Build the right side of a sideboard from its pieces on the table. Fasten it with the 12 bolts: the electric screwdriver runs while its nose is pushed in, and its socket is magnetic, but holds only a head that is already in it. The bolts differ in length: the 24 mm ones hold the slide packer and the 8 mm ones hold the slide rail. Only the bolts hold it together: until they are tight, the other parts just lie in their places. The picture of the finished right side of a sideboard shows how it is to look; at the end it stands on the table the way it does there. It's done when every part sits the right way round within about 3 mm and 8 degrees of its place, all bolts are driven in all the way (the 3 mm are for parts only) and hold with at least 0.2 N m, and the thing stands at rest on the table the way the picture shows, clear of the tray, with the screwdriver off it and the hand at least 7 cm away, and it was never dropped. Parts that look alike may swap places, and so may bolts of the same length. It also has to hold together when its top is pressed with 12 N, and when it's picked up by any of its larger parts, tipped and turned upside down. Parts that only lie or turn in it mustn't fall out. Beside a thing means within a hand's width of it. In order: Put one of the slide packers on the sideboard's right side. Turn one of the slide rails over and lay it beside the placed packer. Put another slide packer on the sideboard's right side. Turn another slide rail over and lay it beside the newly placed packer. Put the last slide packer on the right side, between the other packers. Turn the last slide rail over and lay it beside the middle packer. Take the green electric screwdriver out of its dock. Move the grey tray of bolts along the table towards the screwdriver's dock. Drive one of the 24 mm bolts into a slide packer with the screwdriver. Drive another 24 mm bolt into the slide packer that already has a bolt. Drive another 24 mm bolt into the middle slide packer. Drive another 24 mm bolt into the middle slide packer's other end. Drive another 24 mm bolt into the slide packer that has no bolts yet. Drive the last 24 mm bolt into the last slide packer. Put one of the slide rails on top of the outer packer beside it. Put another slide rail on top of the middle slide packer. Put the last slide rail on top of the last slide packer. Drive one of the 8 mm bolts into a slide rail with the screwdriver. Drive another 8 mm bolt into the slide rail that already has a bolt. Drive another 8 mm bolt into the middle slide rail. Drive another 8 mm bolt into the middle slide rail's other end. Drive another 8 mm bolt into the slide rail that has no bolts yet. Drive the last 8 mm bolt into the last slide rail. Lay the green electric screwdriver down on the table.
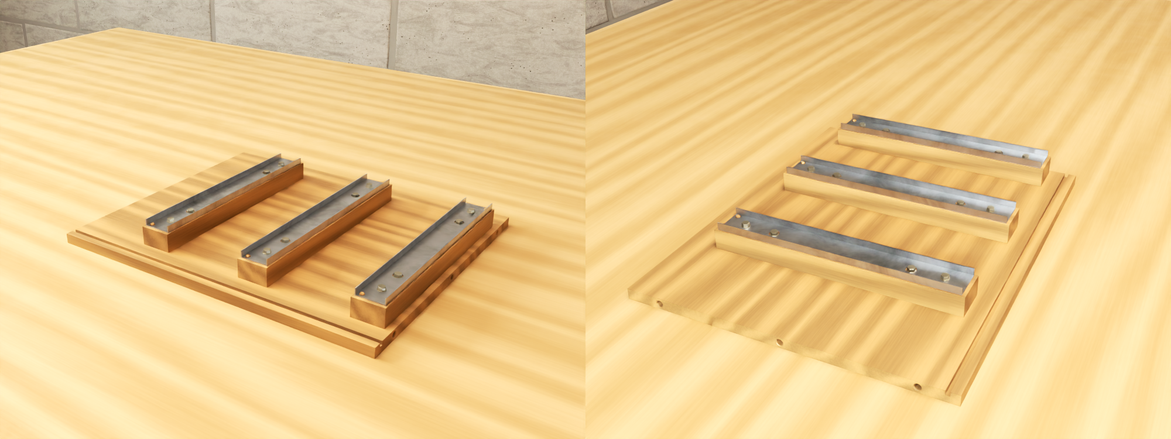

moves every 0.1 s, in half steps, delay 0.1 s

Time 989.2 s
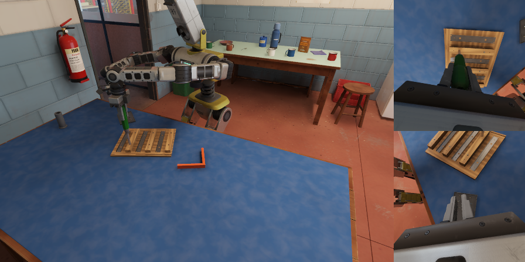C533 R385655564546576454429500430012e390612655 L409638489500600499520501598028e481584494

hold
hold
hold
hold
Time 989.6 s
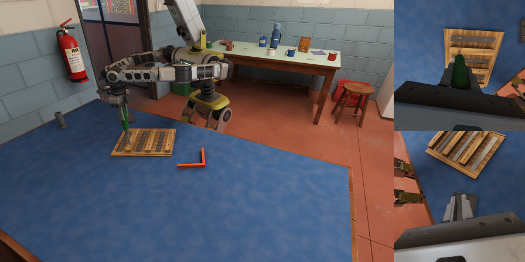C533 R385655564546576454429500430012e390612655 L409638489500600499520501598028e481584494

hold
hold
hold
L500512500
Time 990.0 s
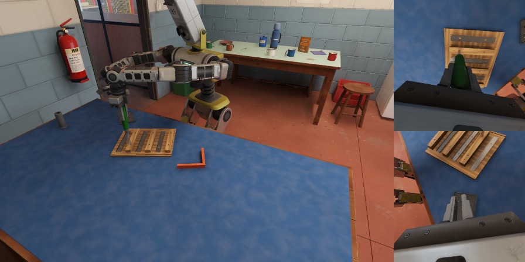C533 R385655564546576454429500430012e390612655 L409638489500600499519501598028e481584494

hold
L500510500
hold
L500508500
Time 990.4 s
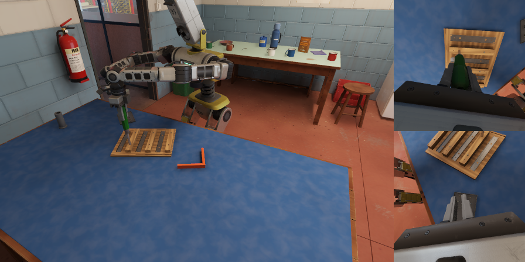C533 R385655564546576454429500430012e390612655 L409638489500600499520501598028e481584494

L500500500500494500500
L500490500501490498500
L500488500
L502486501500498500500
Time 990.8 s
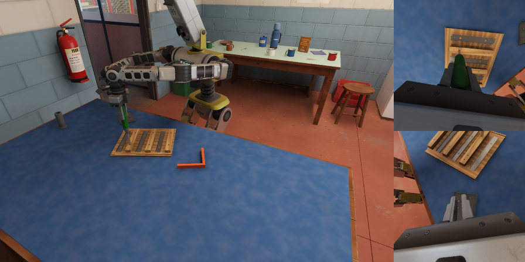C533 R385655564546576454429500430012e390612655 L409637489500600500515500599028e481583494

L502484501
hold
hold
hold
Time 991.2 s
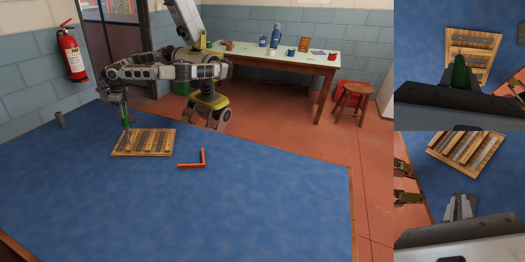C533 R385655564546576454429500430012e390612655 L409635489500600500515500599028e481582495

hold
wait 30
R503500497500500500505 L500496500
R514502486503504503500 L502480501
R529506472505510504500 L506462500
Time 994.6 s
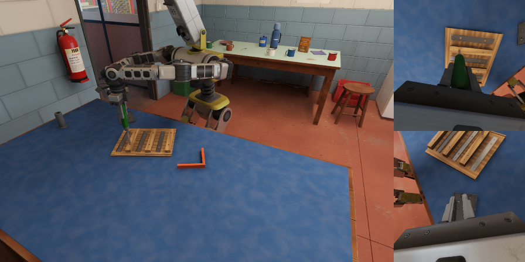C533 R385655563545576454429500430017e390612654 L409635489500600500515500599028e481582495

R545510454507516504500 L533460489e532468478
R556514440510520503505 L564468478
R563514433512522505500 L583478471500502500500
R564514434513524506504 L590484472
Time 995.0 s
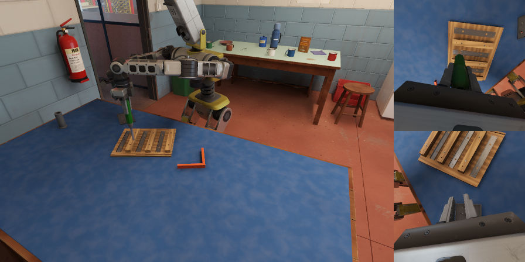C533 R396658552537581454420503440022e389615650 L418627486500600499515501599028e488577490

R566516435512524505500 L593488471
R564516434512524505504 L594490470
R563514435512524505500e493516415 L594492470501502498500
R562514437512524505504 L593492471
